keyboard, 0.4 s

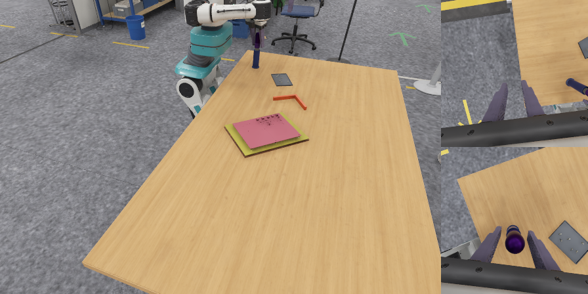R 231 631 1733, 19 97 17, 64 1 -76, 60. L 448 495 1961, 0 100 0, -34 0 -94, 32. Base. Camera 783, 0 64 76, 100 0 0

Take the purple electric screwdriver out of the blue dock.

R> f2 x40
